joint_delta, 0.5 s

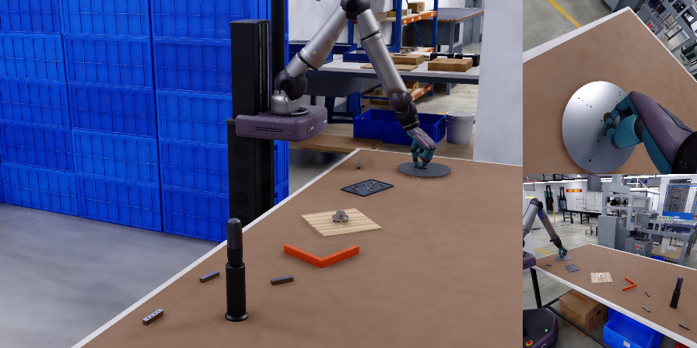R joints -7 39 1 113 -65 3 70, 514 68 19, -19 -1 -98, 98 3 -19, 0, tips 15 38 123, 17 54 123, 7 45 63, -10 43 56, -22 42 51. Torso joints 630. Base. Camera 1034 -2222 682, -42 86 -29, 90 44 -1

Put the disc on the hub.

R719532771441589698320500t505537479i507468479m500500500r500500500l500500500 T501 B500500500
